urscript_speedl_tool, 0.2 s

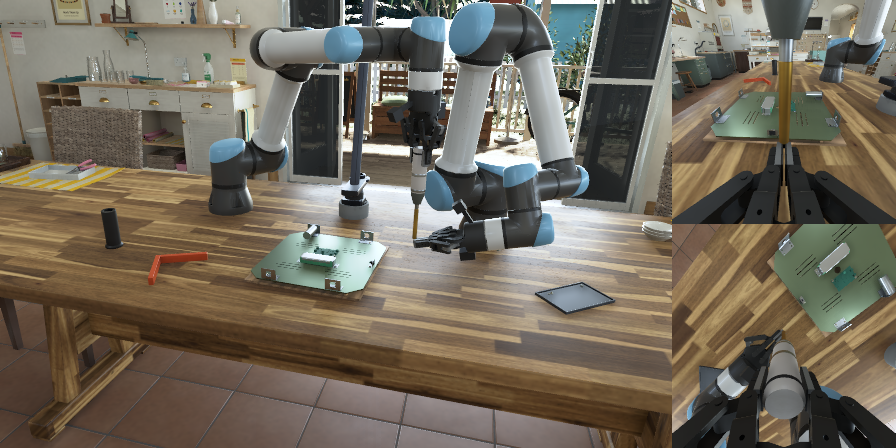R 201 271 1143, 0 100 -1, -53 1 85, 35. L 224 491 1133, -94 24 25, 26 0 96, 2. Camera 1338, 0 37 93, 100 -1 0

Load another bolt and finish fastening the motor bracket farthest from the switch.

speedl(in_tool([0.000, 0.000, 0.000, 0.00, 0.00, 0.00]), a=5) # right
rq_move(187) # right
speedl(in_tool([0.000, 0.000, 0.000, 0.00, 0.00, 0.00]), a=5) # left
rq_move(204) # left
